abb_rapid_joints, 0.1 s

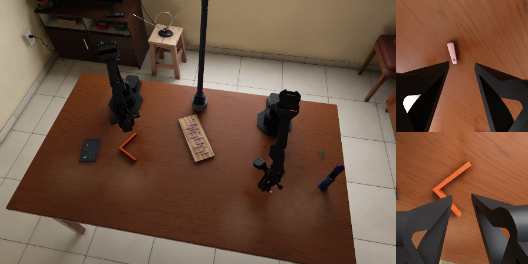R joints 27 -8 113 0 74 -3, 337 -330 150, 1 1 -100, -50 87 0, 27. L joints 4 24 85 -1 71 53, 520 438 77, 0 1 -100, 75 -66 0, 36. Camera 1114 200 1395, -54 -10 -83, -18 98 -1
T_ROB_R: MoveAbsJ [26.7,-7.8,113.2,0.0,73.8,-3.1], vmax, fine, tool0;
T_ROB_R: g_MoveTo 26.7;
T_ROB_L: MoveAbsJ [4.2,24.0,84.9,-0.5,71.0,53.2], vmax, fine, tool0;
T_ROB_L: g_MoveTo 35.7;

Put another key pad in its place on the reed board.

T_ROB_L: MoveAbsJ [2.0,23.9,85.3,-0.5,70.7,59.5], vmax, fine, tool0;
T_ROB_L: g_MoveTo 35.5;
